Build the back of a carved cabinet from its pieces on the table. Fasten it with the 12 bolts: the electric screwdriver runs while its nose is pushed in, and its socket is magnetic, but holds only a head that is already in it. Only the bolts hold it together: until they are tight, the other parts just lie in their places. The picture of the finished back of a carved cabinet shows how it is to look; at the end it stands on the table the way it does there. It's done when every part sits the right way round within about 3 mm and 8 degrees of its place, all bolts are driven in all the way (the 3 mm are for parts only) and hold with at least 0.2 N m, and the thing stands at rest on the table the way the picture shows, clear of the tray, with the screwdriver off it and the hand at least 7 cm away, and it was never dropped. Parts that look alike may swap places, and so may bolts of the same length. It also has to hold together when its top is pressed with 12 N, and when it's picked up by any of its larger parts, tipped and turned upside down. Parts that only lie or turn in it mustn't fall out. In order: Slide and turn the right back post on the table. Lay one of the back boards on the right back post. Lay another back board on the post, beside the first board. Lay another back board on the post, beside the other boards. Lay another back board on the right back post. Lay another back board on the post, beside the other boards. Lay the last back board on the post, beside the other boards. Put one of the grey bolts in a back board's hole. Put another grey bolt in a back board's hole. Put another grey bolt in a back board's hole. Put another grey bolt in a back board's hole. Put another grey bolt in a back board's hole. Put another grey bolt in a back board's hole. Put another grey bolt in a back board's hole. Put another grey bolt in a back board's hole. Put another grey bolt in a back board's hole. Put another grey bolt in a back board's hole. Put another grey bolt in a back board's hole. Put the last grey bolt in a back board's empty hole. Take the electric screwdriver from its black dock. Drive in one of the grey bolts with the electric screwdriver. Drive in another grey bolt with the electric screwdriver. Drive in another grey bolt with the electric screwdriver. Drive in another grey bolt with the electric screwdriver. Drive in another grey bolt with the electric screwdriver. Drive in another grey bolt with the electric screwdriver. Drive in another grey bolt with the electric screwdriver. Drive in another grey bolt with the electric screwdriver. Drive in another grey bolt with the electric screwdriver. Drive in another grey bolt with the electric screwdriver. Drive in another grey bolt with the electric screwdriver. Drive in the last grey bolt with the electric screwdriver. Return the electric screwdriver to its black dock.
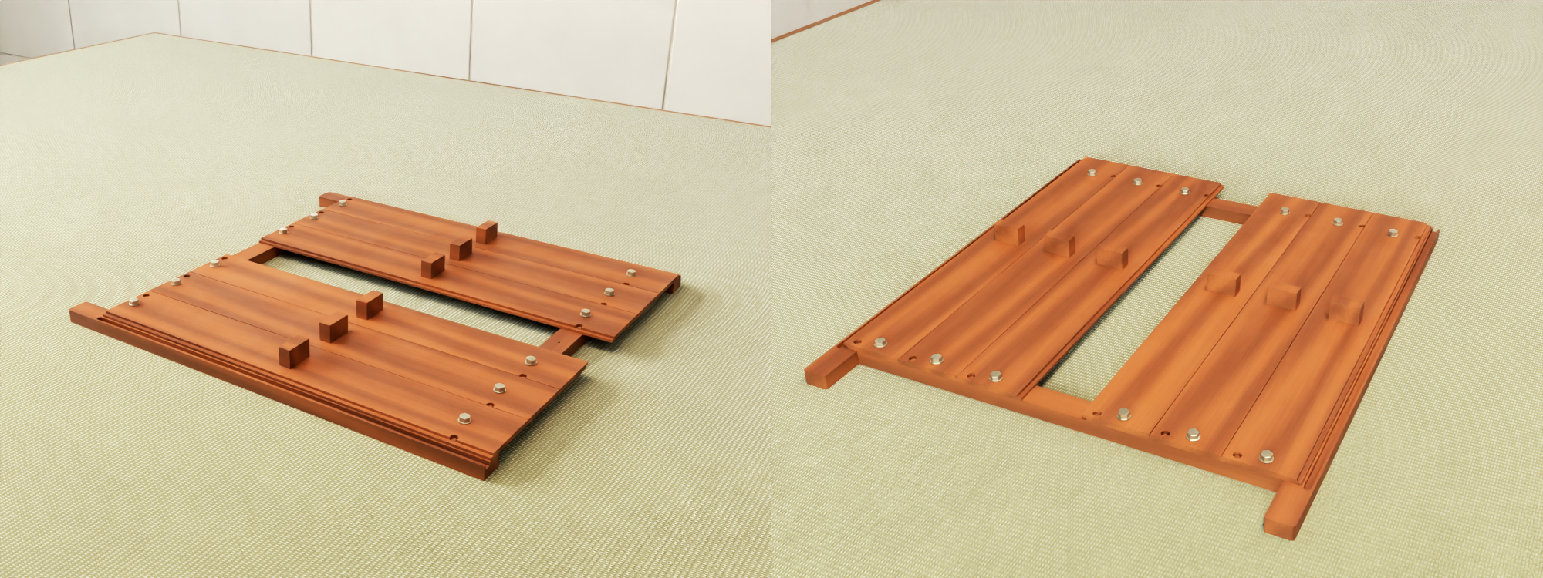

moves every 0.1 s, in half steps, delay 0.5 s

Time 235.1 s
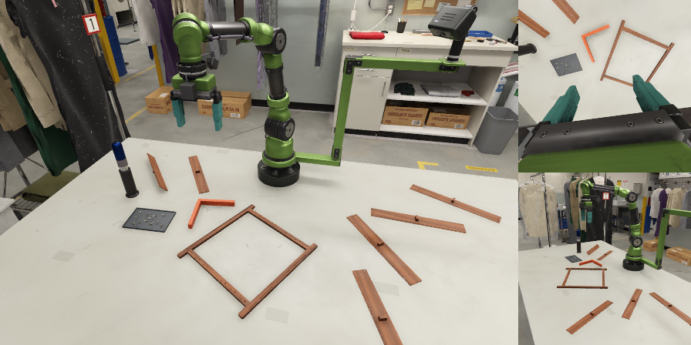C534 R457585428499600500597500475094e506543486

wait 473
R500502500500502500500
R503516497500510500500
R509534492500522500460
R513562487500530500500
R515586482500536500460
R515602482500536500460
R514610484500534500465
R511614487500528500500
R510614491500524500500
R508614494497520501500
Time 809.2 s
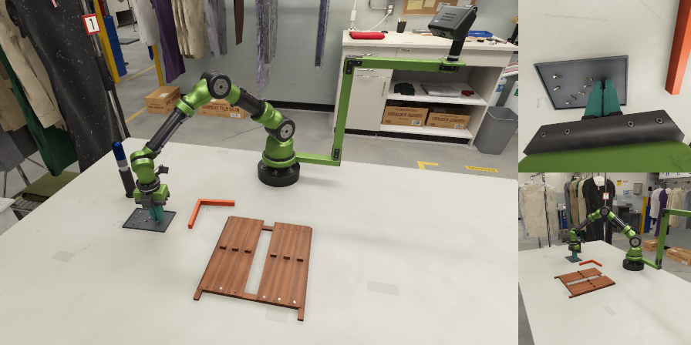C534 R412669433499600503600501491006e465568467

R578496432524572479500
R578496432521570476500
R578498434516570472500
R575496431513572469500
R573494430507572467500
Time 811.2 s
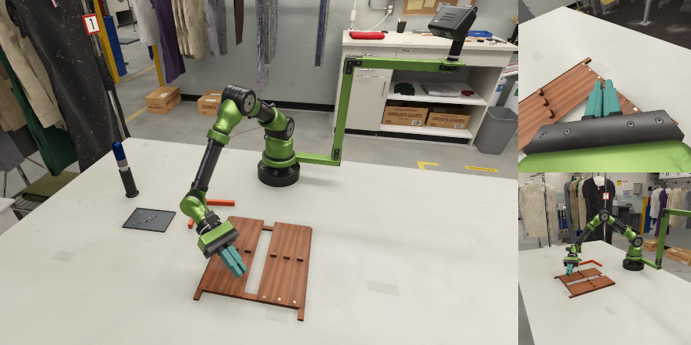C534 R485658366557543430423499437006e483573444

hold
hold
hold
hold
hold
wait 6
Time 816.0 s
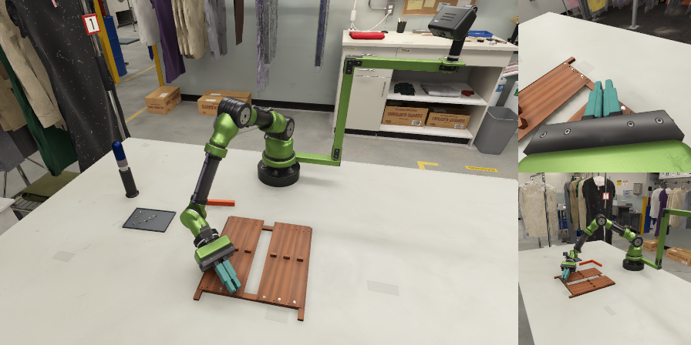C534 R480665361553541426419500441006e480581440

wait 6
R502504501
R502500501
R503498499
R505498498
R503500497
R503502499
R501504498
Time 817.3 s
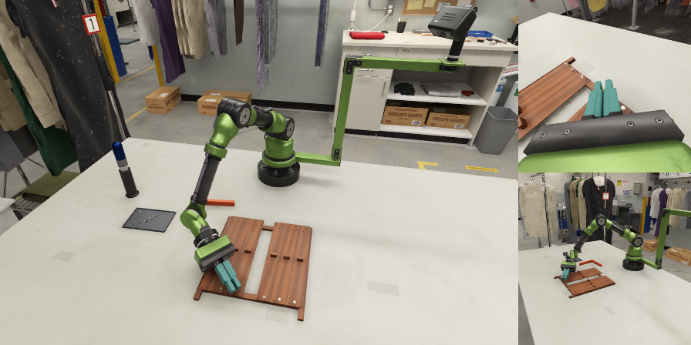C534 R480665361553541426419500442006e479581440

hold
R503502499
R503502499
hold
R500502500
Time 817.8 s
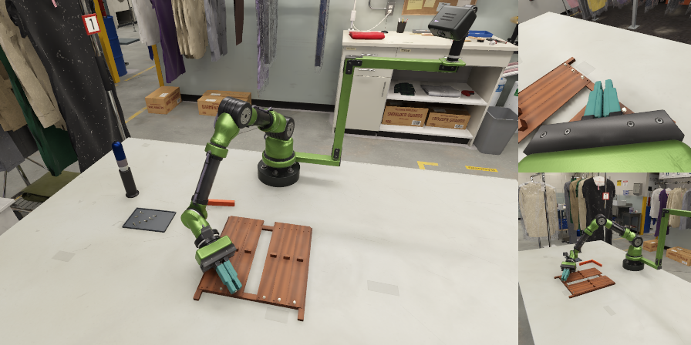C534 R480665361553541426419500442006e480580440

hold
R500502500
hold
hold
Re483498511
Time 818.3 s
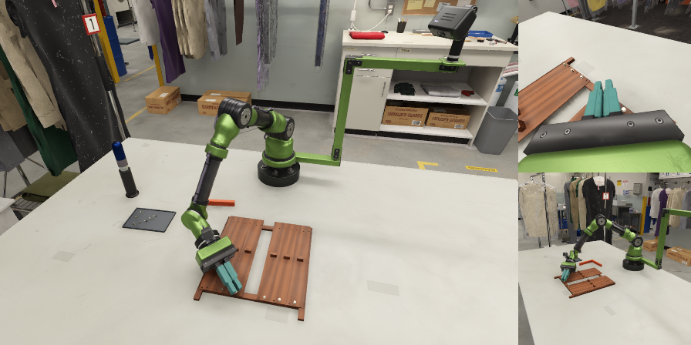C534 R481666360553541426419500442006e480581440

hold
hold
hold
hold
hold
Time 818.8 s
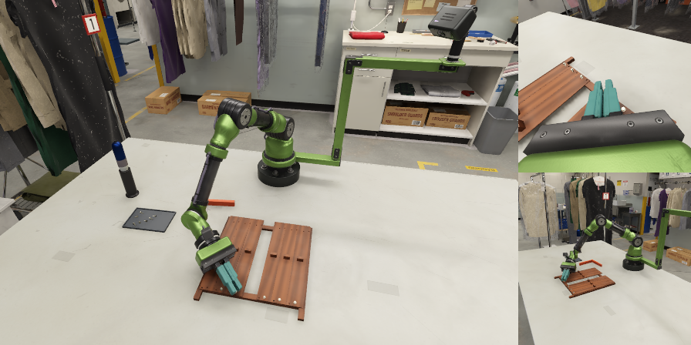C534 R481666360553541426419500442006e480581440

R500500500500500500518
hold
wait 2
R500500500
hold
hold
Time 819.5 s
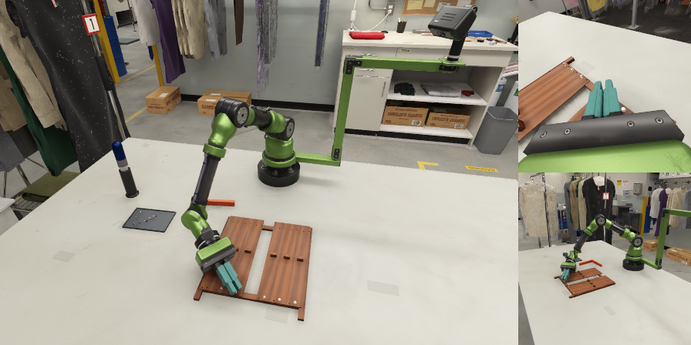C534 R481666360553541426419500442006e478581441

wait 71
R499496502
R499482504501498503500
R494466506506494506500
R485462514520480515500
R473468524531466527500
R464482536536456538500
R460496543536450542500
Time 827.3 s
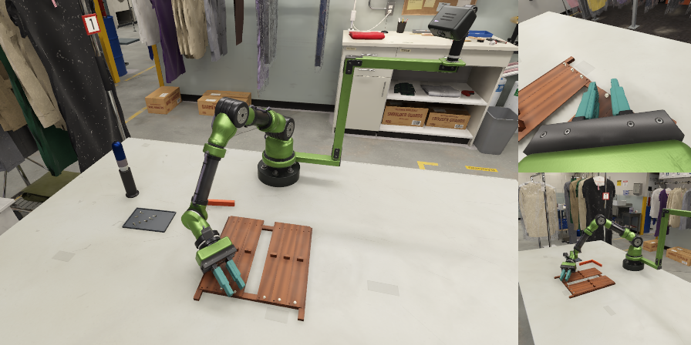C534 R481666360553541426419500442024e478581441

R457504546533446545500
R454508548527444545500
R453508550520442545500
R450506553514438545500
R449506556507434541500
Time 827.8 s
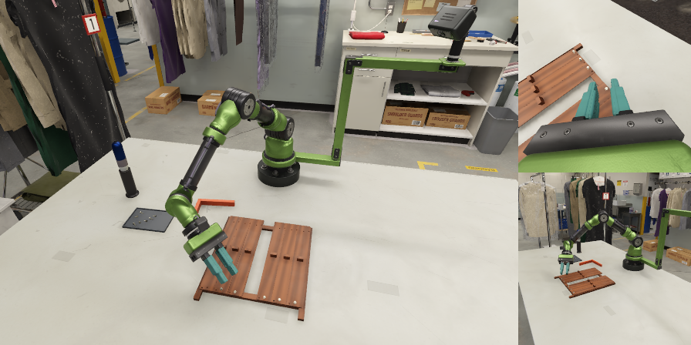C534 R475658366557564448434498425024e483575443

R448506560502432537500
R448504565500430532500
R448504565495428526500
R444502565493428521500
R440502564493426514500
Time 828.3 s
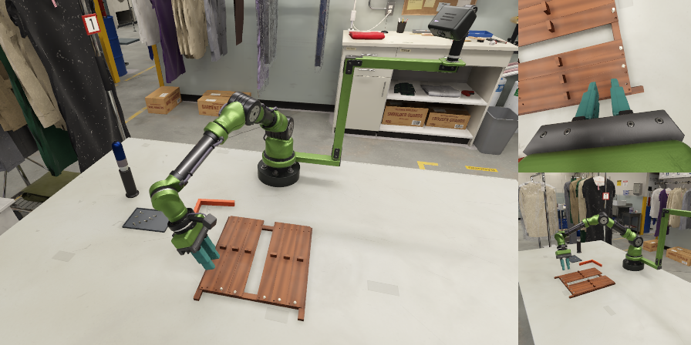C534 R463659379538592491481499402024e487577439

R438500563495424509500
R437500565496424505500
R436500563499424504500
R435502560502424501500
R434502556504424499500
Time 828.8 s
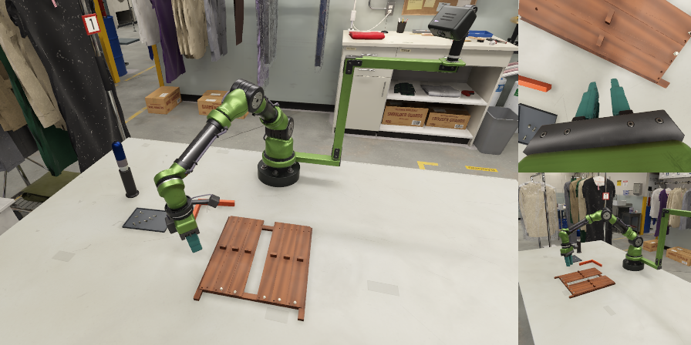C534 R449661395511599505544499410024e488569445

R434500556505424498500
R434500556507424498500
R432500555510424501500
R433498553510424501500
R434498551509424503500
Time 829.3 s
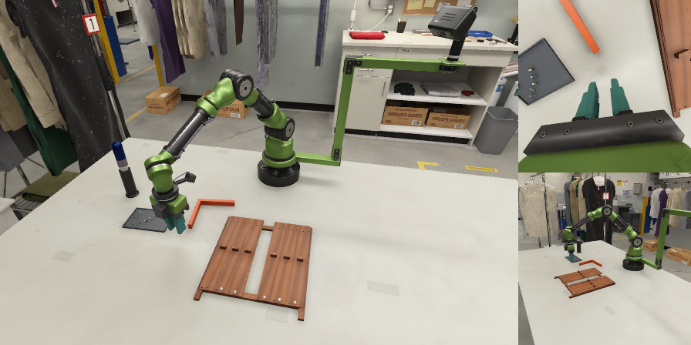C534 R431661412502600506592501460024e480565454

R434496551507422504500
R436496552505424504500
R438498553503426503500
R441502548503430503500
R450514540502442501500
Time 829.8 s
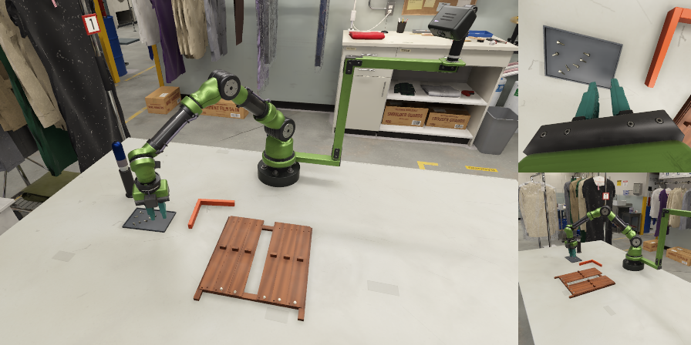C534 R414661427496599514596500528024e471567460

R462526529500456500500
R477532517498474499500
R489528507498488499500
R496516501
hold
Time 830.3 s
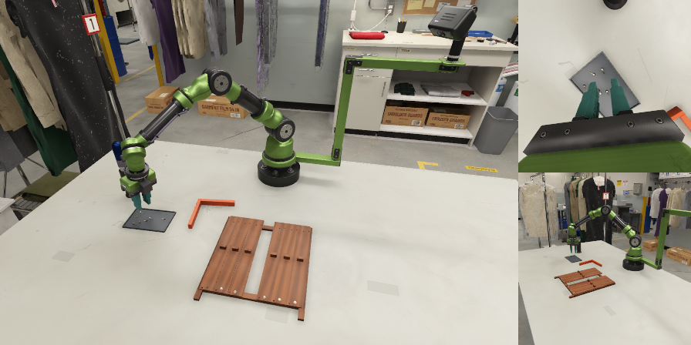C534 R397660440483598511556500583024e464567470

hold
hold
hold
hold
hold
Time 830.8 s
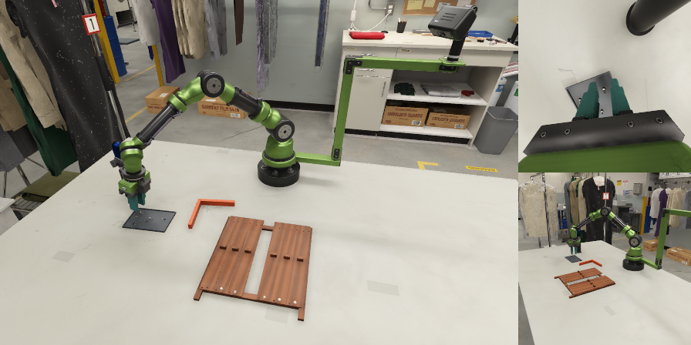C534 R391667444482598507536500593024e459571474

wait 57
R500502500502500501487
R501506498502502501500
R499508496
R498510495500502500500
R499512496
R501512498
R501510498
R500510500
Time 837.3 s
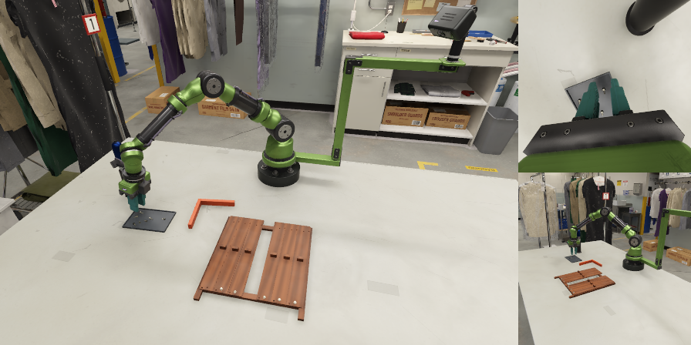C534 R391667444482598508537500593024e459571473

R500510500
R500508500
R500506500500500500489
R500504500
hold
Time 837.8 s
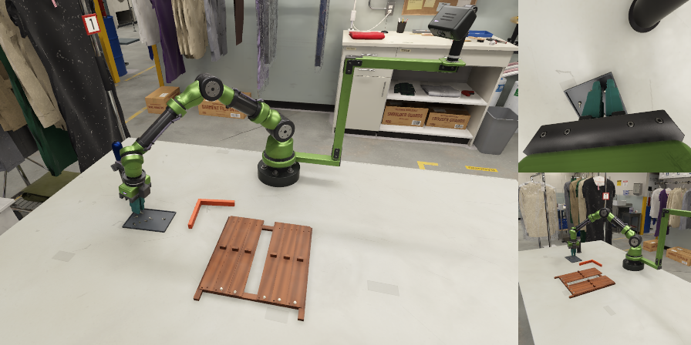C534 R391670444482598508538500592011e458573472

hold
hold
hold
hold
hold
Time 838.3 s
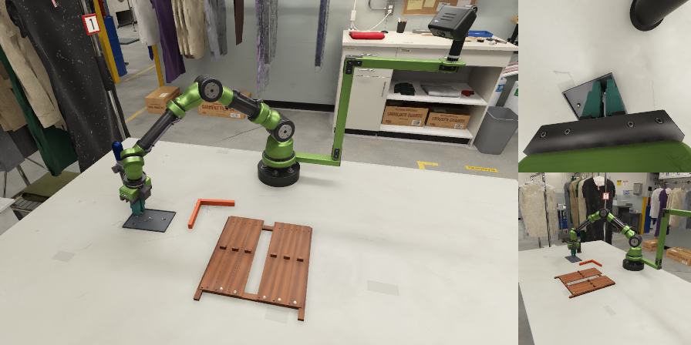C534 R391672444482598508538500592007e458573472

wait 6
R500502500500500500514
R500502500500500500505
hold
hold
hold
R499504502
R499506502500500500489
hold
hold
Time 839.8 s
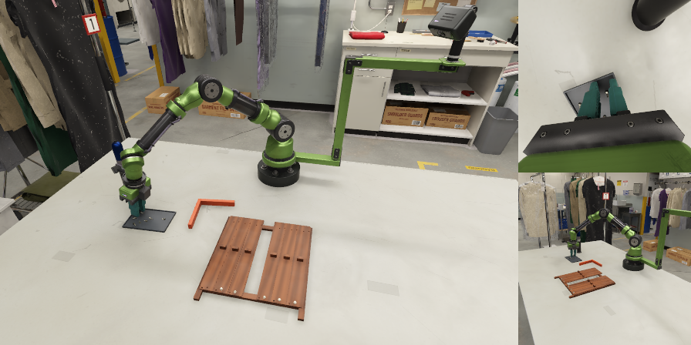C534 R391672443481598507538500593018e458573472

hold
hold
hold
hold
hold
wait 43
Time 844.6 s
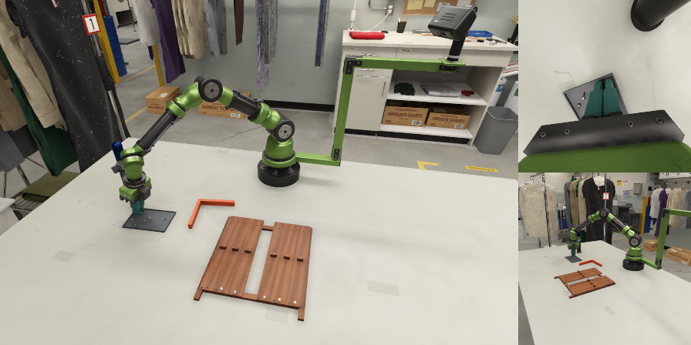C534 R390672443481598507538500592006e458574472

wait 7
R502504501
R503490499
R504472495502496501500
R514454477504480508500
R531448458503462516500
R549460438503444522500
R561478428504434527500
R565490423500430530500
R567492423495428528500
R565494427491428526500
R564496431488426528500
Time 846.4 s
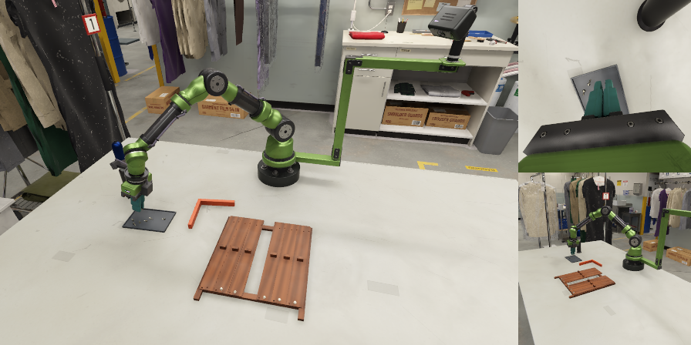C534 R394664439475597506525500597006e463567472

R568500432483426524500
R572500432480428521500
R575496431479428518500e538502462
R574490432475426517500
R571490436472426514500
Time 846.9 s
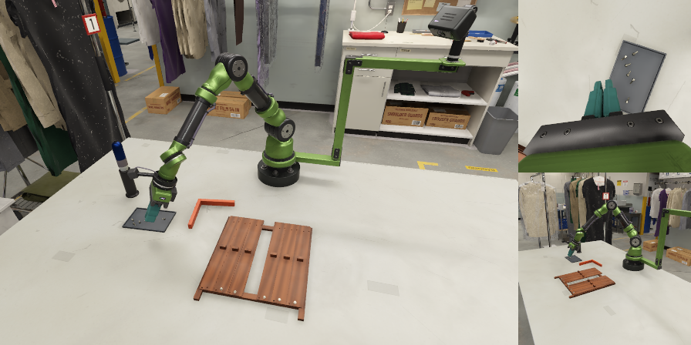C534 R411660419454587481462500592006e478557470

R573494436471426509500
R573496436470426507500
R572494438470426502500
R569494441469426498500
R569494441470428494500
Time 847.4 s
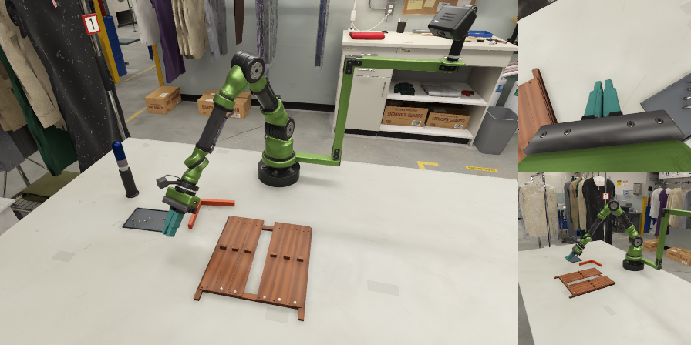C534 R430659402466571438412500548006e489556461

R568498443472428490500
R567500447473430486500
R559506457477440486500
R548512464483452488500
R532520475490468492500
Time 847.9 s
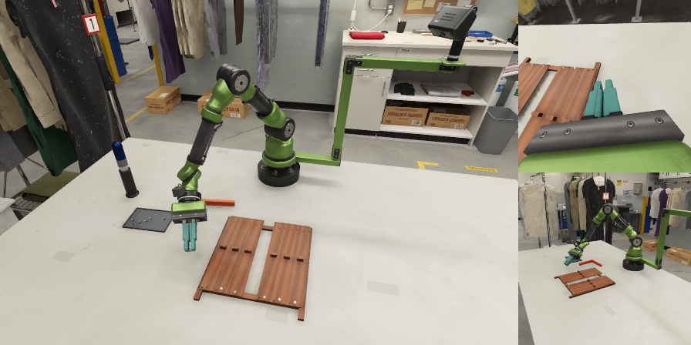C534 R449658385515550415402499483006e477564458

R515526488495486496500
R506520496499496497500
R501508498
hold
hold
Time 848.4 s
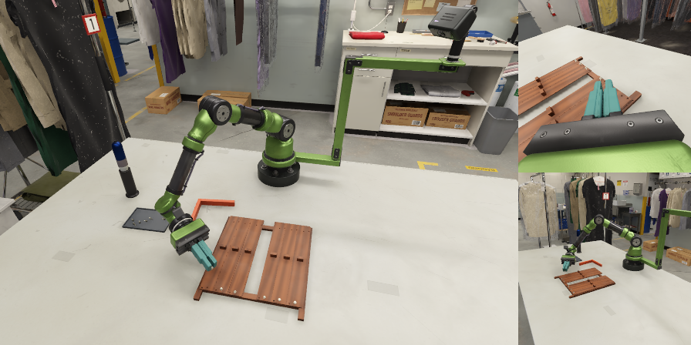C534 R466659373566528430427499431006e464585450

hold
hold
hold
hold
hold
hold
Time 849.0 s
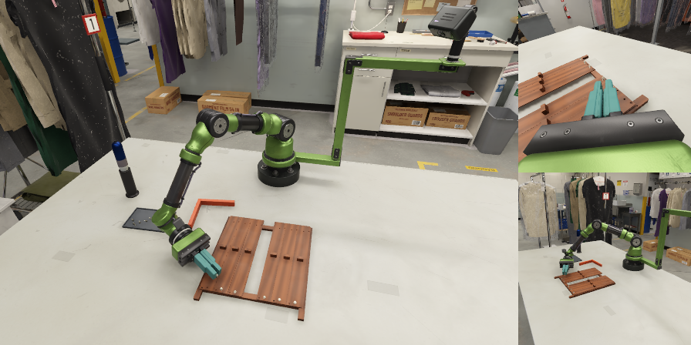C534 R467663371571525434432499427006e462591448

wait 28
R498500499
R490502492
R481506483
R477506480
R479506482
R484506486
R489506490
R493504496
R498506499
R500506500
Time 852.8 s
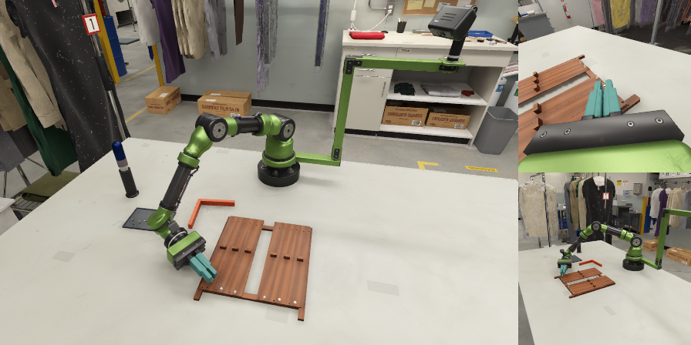C534 R464664368571525434432499426006e461595447

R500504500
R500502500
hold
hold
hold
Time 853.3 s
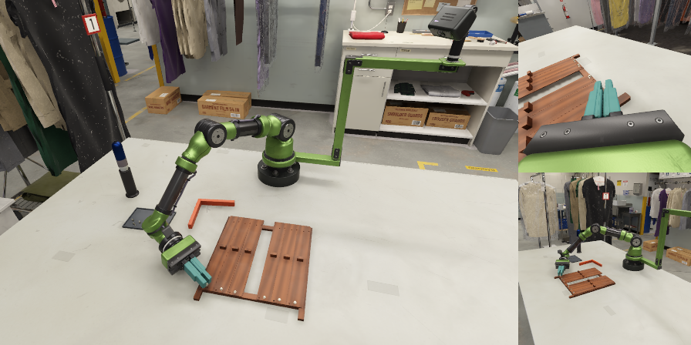C534 R461665366571525434432499427006e460599446

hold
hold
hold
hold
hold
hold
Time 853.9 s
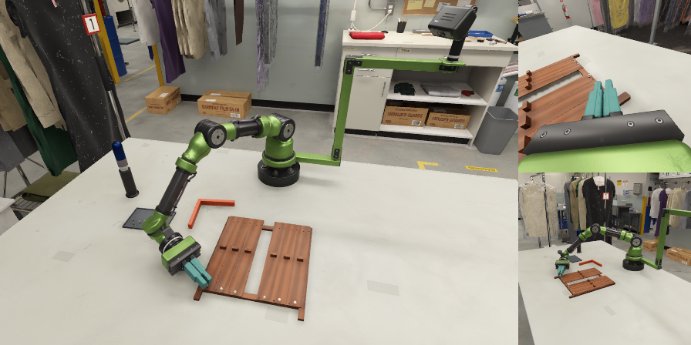C534 R461665366571525434432499427006e460599446

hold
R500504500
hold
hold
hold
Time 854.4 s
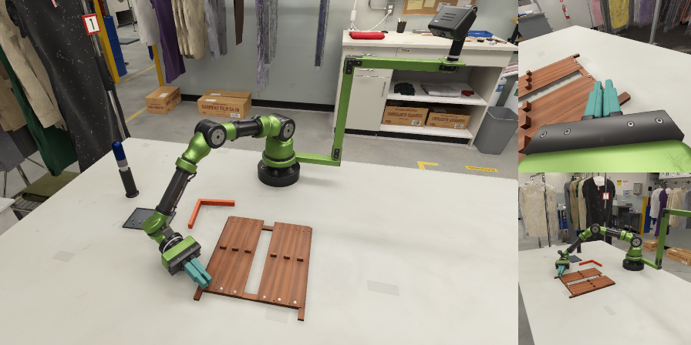C534 R461665366571525434432499427006e460599446

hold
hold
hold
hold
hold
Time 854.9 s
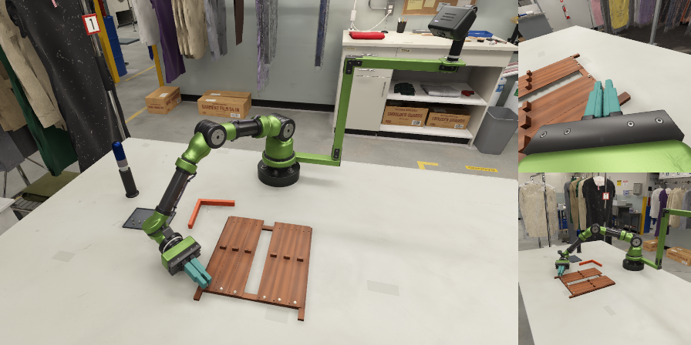C534 R461665366571525434432499427006e460600446

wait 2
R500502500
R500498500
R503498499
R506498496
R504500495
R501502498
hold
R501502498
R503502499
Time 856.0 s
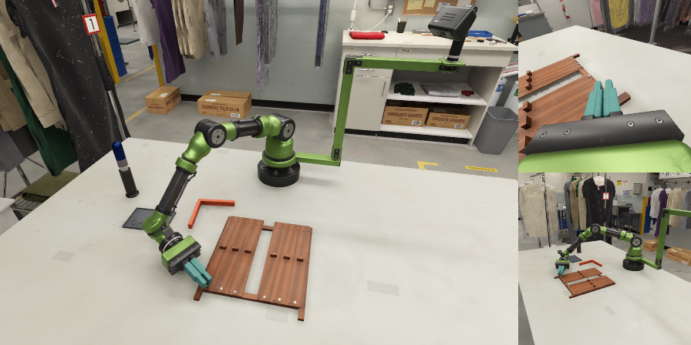C534 R462665366571525434432499427006e460599446

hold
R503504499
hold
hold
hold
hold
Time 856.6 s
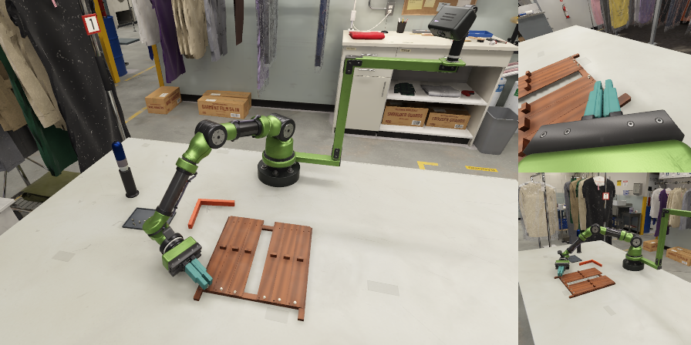C534 R462666365571525434432499427006e461599446

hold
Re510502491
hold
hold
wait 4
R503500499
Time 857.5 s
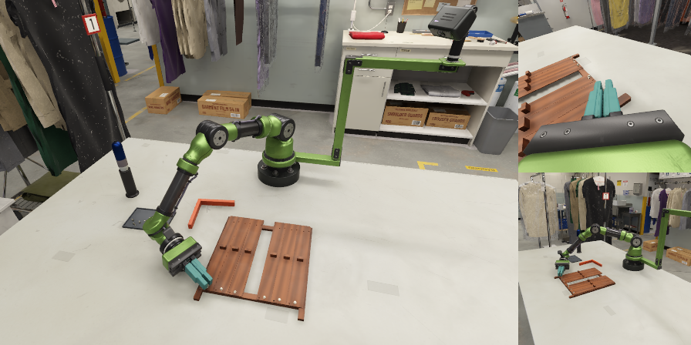C534 R462666365571525434432499427006e462599445

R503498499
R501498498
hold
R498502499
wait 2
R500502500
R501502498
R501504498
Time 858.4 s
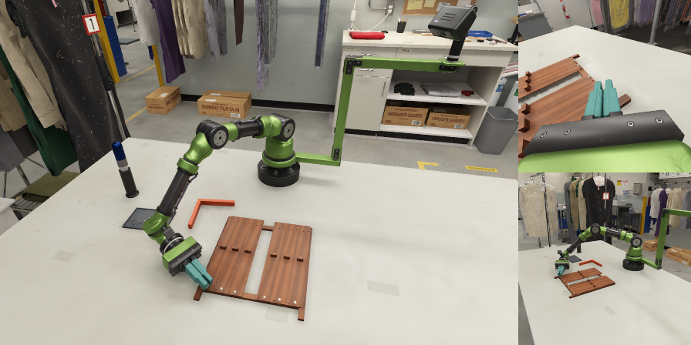C534 R462665365571525434432499427006e462599445

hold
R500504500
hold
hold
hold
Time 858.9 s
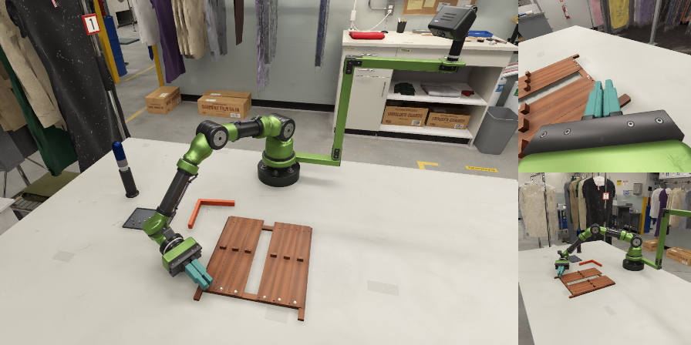C534 R462665365571525434432499427006e462600445

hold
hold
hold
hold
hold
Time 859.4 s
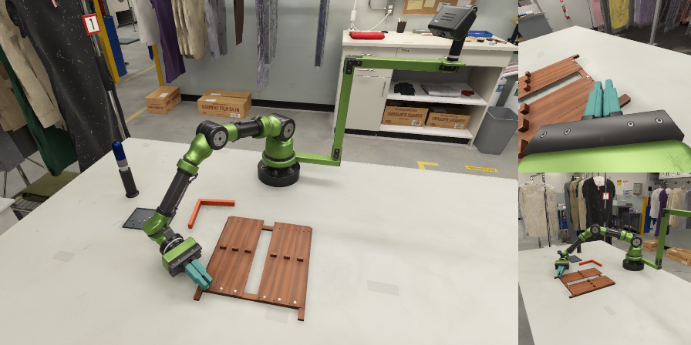C534 R462665365571525434432499427006e462600445

hold
hold
R500500500
R500498500
R501498503
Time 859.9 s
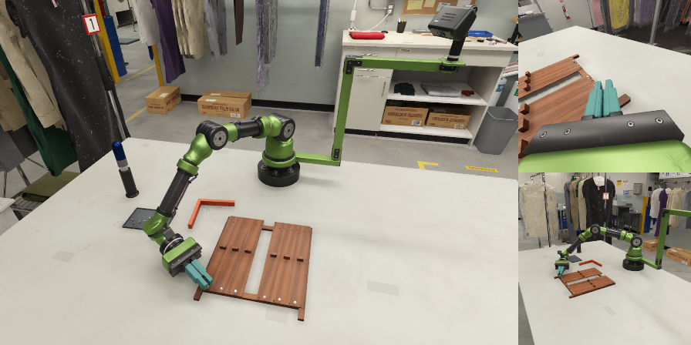C534 R462665365571525434432499427006e462600445

R502498505
R501502504
hold
R501502498
hold
